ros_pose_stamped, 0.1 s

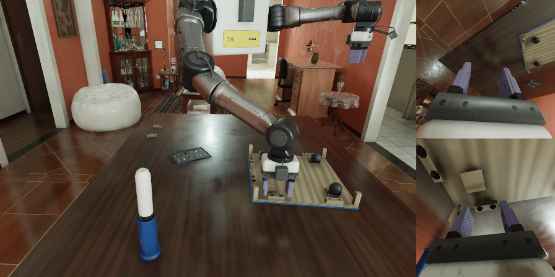R 626 -266 44, 1 0 -100, 60 80 1, 56. L 453 299 368, 0 0 -100, 26 -97 0, 55. Base. Camera 1055 -760 466, -79 48 -39, 52 86 1
right_pose: {position: {x: 0.6255, y: -0.2659, z: 0.0445}, orientation: {x: 0.317, y: 0.948, z: 0.004, w: 0.006}}
right_gripper: {position: 0.0556}
left_pose: {position: {x: 0.4529, y: 0.2990, z: 0.3679}, orientation: {x: 0.991, y: 0.130, z: -0.001, w: 0.002}}
left_gripper: {position: 0.0553}
base: {forward: 0.0000, left: 0.0000, turn_left: 0.000}

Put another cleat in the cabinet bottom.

right_pose: {position: {x: 0.6128, y: -0.2695, z: 0.0783}, orientation: {x: 0.284, y: 0.959, z: 0.004, w: 0.005}}
left_pose: {position: {x: 0.4532, y: 0.2990, z: 0.3675}, orientation: {x: 0.992, y: 0.130, z: -0.001, w: 0.002}}
base: {forward: 0.0001, left: 0.0000, turn_left: 0.000}
